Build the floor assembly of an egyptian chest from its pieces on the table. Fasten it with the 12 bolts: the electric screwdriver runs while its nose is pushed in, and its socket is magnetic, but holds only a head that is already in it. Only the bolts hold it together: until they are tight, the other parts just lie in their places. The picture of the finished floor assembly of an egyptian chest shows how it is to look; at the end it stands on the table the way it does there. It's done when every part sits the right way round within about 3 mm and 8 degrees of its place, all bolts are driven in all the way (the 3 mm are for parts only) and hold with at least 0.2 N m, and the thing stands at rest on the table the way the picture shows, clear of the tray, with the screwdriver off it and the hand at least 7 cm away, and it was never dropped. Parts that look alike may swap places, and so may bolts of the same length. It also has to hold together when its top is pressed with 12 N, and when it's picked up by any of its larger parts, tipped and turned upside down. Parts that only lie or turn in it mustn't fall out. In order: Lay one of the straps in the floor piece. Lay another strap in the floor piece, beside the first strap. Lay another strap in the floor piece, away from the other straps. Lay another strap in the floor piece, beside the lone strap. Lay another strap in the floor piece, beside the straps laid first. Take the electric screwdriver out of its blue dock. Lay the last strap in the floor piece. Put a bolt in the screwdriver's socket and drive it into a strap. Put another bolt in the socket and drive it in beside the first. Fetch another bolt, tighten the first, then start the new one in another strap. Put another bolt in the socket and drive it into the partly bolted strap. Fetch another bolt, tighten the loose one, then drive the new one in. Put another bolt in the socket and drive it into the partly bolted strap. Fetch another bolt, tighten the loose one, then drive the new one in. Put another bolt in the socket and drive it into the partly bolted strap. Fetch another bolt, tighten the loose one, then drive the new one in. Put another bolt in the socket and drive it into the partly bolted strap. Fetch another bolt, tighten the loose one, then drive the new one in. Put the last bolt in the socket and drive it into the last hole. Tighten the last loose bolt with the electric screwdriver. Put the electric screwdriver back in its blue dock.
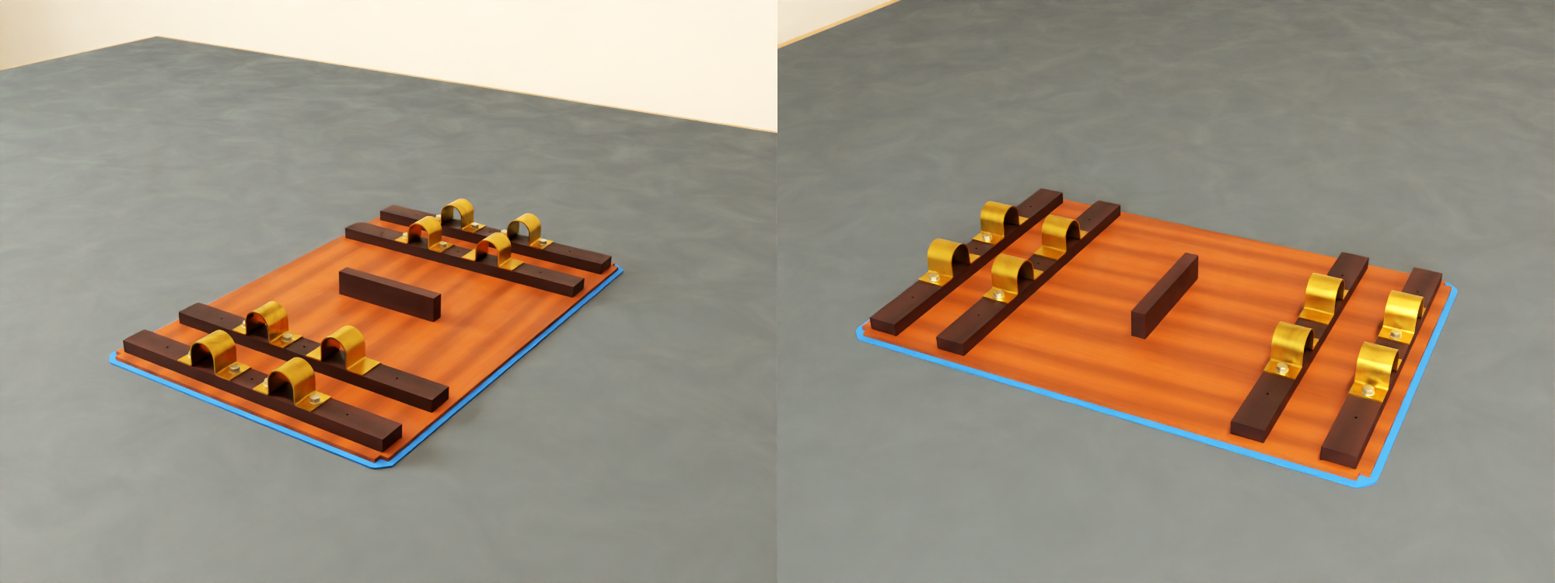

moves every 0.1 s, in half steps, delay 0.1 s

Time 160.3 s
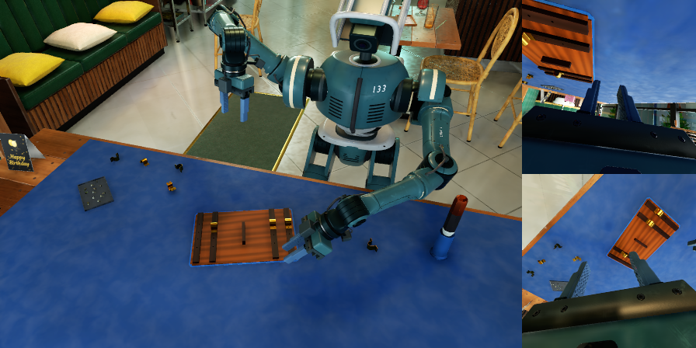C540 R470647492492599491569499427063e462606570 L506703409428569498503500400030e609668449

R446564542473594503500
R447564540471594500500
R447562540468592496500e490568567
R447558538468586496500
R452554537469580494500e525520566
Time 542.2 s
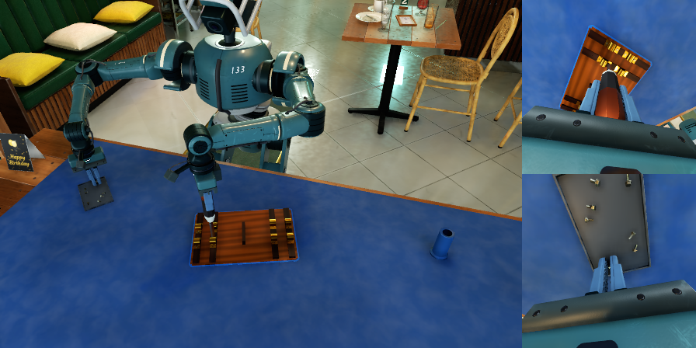C540 R342723509502600498411500455006e333653583 L454687440500600500469501595030e523637469

hold
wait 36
R500496500 L500502500
R500490500 L500504500
R501486496 L500508500
R502486490 L500512500
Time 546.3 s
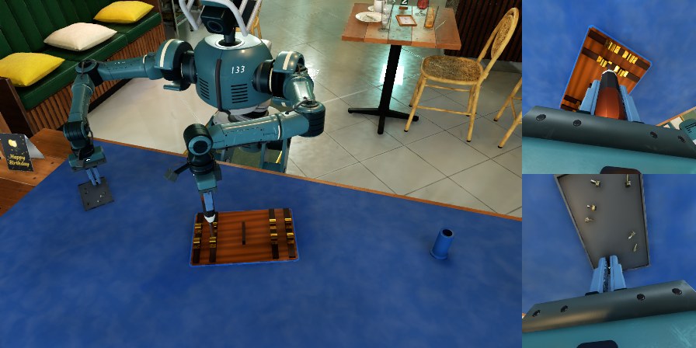C540 R342722509502600498411500455006e333653583 L454687440500600499469501595030e523637469

R505492487
R505498487
R502508490
R502514492
R503514496
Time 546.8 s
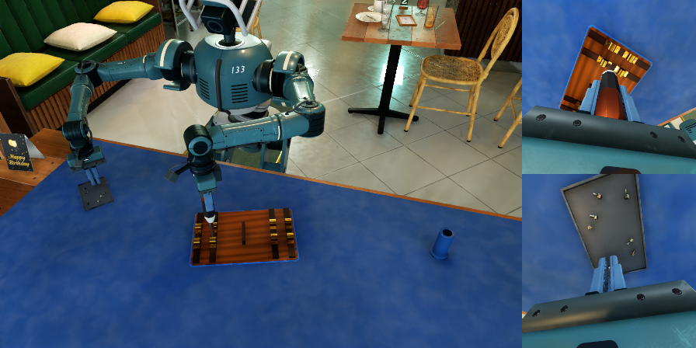C540 R343721506502600498411500455006e333654580 L454688440501600499469501595030e523637468

R500508500500498500507 L502508500
R500504500
L500508500
hold
hold
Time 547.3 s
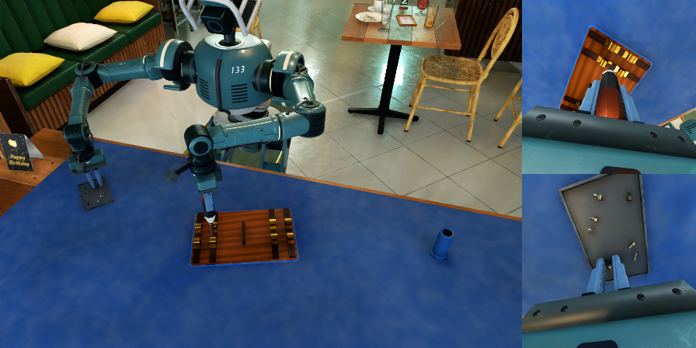C540 R343722506502600498411500454013e333654580 L454688440500600499469501595030e524637468

L500504498
L500502498
L500502500
hold
R498496500
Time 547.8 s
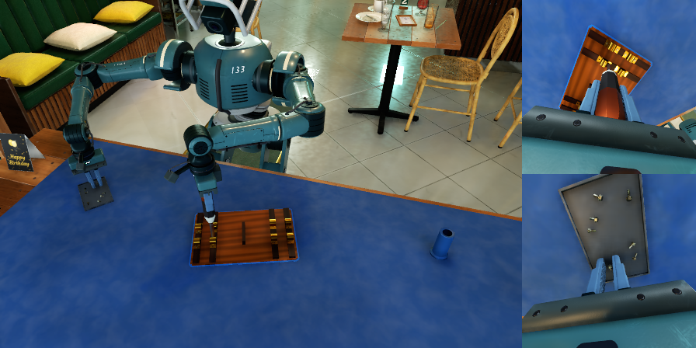C540 R343722506502600498411500454013e333654580 L454687440501600500469501595030e523637468

R498492502
R497490505504500501500
R494490511505498503500
R491494516509496506500
R490498520511496506500
